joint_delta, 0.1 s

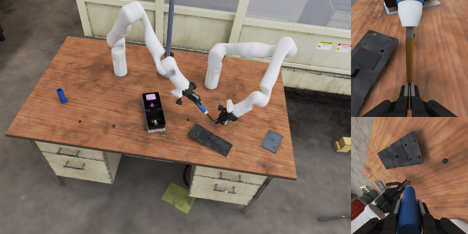R joints 43 39 -7 86 -40 32 -57, 418 241 952, 1 61 -79, -64 -60 -48, 30. L joints -68 63 -55 108 19 46 100, 419 386 806, 0 -61 -79, -100 0 0, 2. Camera 1488 197 2151, -62 -4 -79, -14 99 5

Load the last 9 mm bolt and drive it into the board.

R501500501500501500499490 L500500500500500500500499
